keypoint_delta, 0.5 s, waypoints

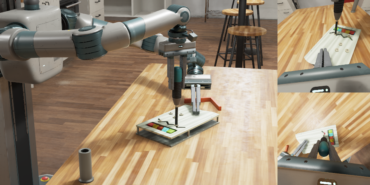R 135 522 1629, 0 100 0, -90 0 -43, 35. L 224 665 1739, -6 61 -79, -100 0 7, 4. Base. Camera 720, 0 32 95, 100 1 0

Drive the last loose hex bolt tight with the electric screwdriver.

R500498499469499487532500516 L500503500495502501504502500 B500500500
